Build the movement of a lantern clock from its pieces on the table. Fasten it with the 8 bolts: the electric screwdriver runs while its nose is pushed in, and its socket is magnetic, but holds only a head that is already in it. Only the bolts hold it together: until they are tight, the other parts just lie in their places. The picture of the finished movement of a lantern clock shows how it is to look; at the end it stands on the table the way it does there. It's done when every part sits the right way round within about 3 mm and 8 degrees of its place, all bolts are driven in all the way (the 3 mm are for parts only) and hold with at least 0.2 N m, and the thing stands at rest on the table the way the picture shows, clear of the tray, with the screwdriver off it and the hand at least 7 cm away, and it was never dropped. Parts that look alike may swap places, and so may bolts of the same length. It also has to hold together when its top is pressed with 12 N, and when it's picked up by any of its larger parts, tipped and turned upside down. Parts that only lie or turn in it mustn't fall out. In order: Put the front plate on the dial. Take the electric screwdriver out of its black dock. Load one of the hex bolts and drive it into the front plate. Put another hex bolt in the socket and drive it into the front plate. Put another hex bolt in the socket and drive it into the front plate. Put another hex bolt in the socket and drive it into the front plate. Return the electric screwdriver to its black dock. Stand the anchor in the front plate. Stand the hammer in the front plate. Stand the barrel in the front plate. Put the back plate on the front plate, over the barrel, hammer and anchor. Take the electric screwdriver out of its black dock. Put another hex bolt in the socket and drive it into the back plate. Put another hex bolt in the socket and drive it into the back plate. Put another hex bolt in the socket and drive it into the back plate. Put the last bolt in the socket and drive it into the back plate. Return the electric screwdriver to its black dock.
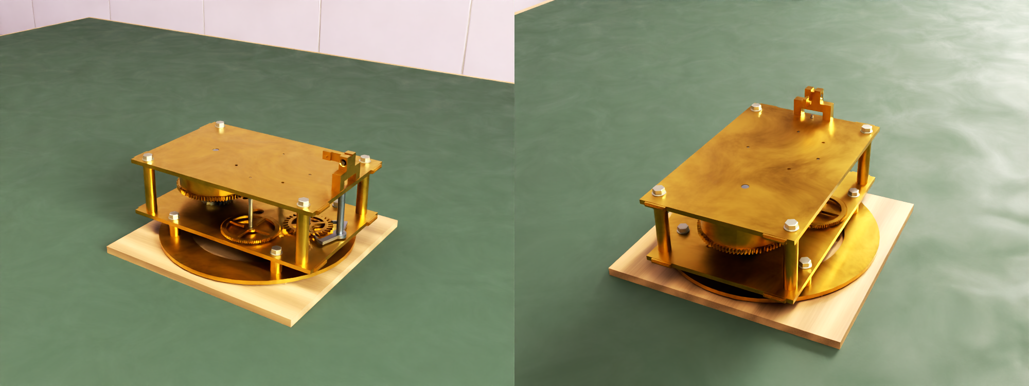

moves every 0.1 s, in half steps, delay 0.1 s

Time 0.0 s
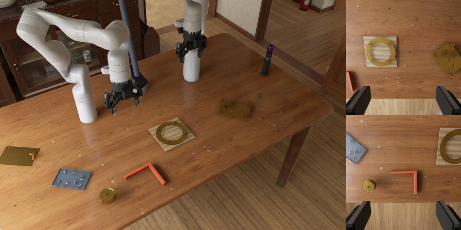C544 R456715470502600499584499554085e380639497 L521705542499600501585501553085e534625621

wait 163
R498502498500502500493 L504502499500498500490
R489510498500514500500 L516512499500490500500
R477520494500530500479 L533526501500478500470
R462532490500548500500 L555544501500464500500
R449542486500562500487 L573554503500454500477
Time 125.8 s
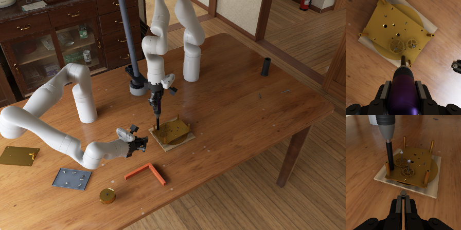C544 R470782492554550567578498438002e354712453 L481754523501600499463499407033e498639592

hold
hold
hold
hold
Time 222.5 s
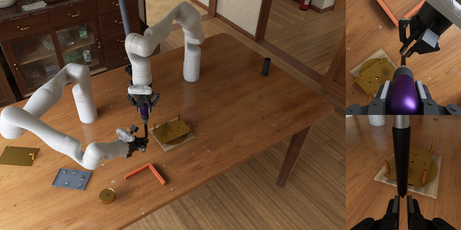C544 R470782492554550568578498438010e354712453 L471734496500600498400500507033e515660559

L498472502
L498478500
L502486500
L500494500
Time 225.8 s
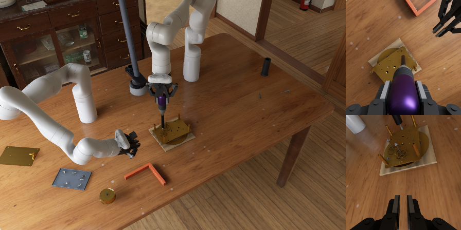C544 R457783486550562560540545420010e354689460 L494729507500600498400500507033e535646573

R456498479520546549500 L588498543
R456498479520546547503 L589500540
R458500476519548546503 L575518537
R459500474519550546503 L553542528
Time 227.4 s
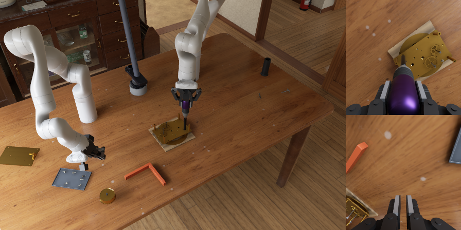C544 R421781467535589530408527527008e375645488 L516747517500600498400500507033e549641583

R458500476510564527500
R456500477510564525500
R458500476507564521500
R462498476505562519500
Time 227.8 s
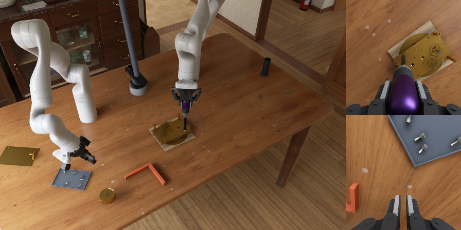C544 R412781462531593520428509568008e380642492 L516747517500600498400500507033e549641583

R462502476505562519500
R462508478505560517500
R474522488504544512500e505504493
R487534494
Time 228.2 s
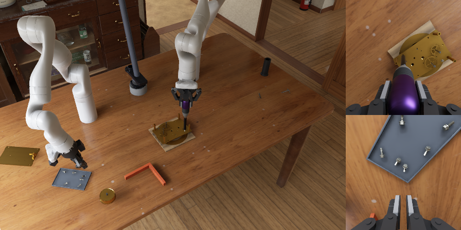C544 R406783457527596512461500592008e384640494 L516747517500600498400500507033e549641583

R498530498500504502500
R500514500500500500500
hold
hold
R500500500
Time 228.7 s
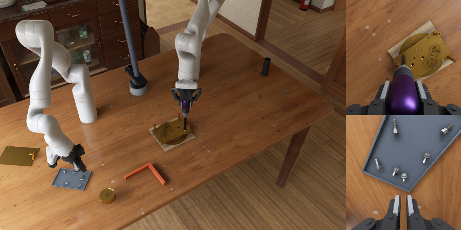C544 R405787457527596512462499593008e383642491 L516747517500600498400500507033e549641583

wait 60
R500504500 L500502500
R500516502 L500510500
R501528504 L502514502
R501540504 L500510502
R500540502 L500504500
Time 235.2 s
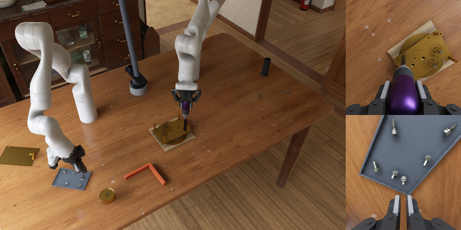C544 R405791457527596512462499593008e382645487 L516749518500600499400500507033e549641582

R498534502 L500502500
R498520498 L500502500
R498512498 L500502500
R500506500 L500502500
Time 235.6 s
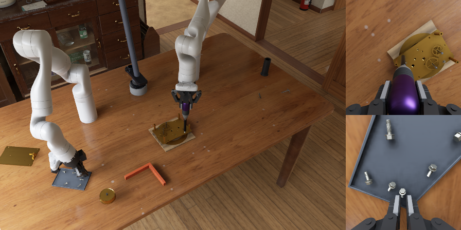C544 R405797457527596512462499593008e381648483 L516750517500600498400500507033e549641582

hold
hold
hold
R500504500500500500495
hold
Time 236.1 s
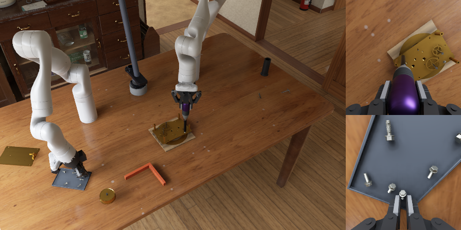C544 R405797457527596512462499593008e381648483 L516750518500600498400501507033e549642582

hold
hold
hold
hold
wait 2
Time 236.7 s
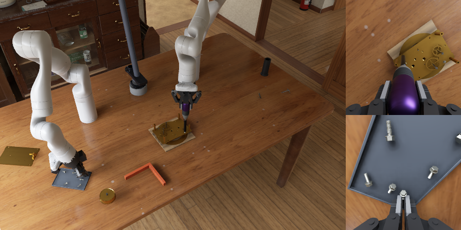C544 R405797457527596511462499593002e381648483 L516750518500600498400501507033e549642582

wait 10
L500500500
L500506500
L500512500
L500514500
L500512500
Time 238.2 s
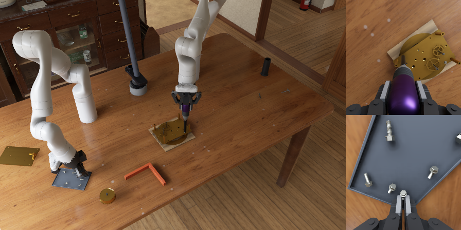C544 R405797457527596511462499593002e381648483 L516751517501600499400501507033e549642581

hold
hold
hold
hold
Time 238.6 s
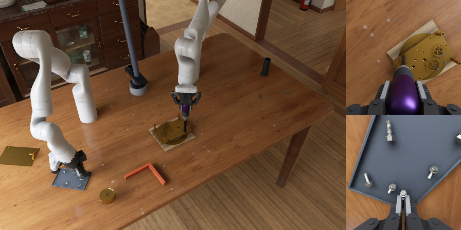C544 R405797457527596511462499593002e381648483 L516752517500600498400501507033e549642581

Le492500499
L500514502
L500514500
L500514502
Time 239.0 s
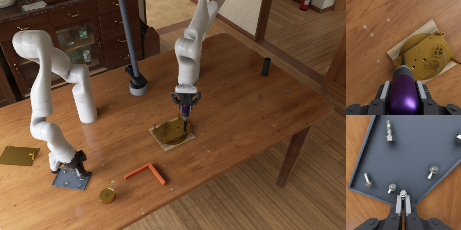C544 R405797457527596511462499593002e381648483 L516753517500600499400500507033e548642581

L498514502
L500516502
hold
L500516500
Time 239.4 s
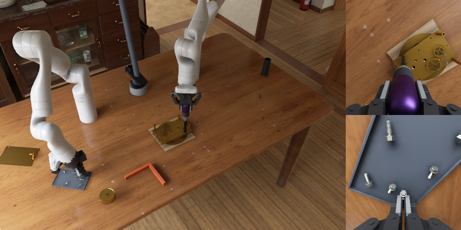C544 R405797457527596511462499593002e381648483 L516753517501600499400501507033e547642581

L500518500
hold
R500494500 L500516502
R500478502 L500516502
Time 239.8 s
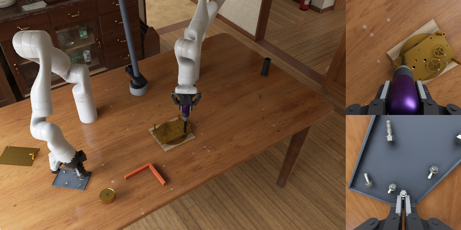C544 R405797458527596512462499593002e381648484 L516753517501600499400501507033e547642581

R504454501500494498500 L500518502
R513436506499480496500
R524442510497462492500
R537470516496444486500
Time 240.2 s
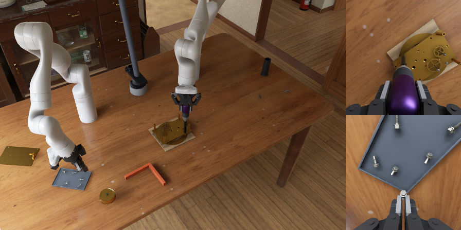C544 R408786459528595514450502586002e382642491 L516753517501600499400501507033e547642581

R542492524495434481500 L500518502
R546500525495432479500
R546498523492432477500
R546500525492432475500
